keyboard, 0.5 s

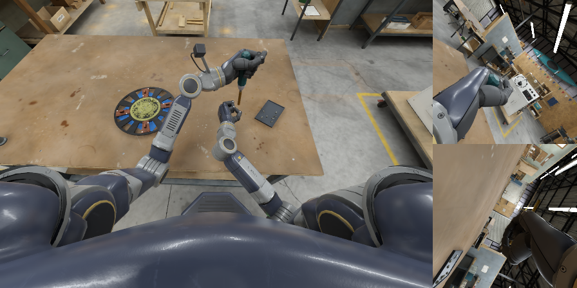R 92 490 413, 71 21 67, -68 0 73, 0, tips 17 41 106, 19 54 107, 7 45 63, -10 43 56, -22 42 51. L 150 278 396, 96 -5 -27, -26 10 -96, 0, tips 35 -66 101, 20 -39 66, 5 -38 67, -9 -33 62, -22 -32 60. Base. Head 0 64. Camera 1350, 0 90 44, 100 0 0

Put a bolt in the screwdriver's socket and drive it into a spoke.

L> a1 f1 w8 q8
